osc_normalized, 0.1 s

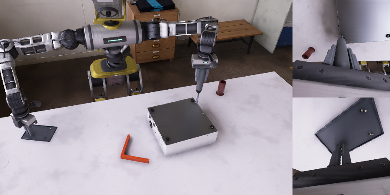R 332 -484 783, 0 0 -100, 67 74 0, 6. L 402 361 1005, 0 0 -100, -24 -97 0, 30. Base. Camera 1271 -139 1710, -74 19 -65, 25 97 0

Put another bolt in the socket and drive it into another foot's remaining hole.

[-0.012, 0.005, -0.015, 0.005, -0.002, -0.001, 1.00, 0.000, 0.000, 0.000, 0.000, 0.000, 0.000, 1.00, 0.000, 0.000, 0.000]
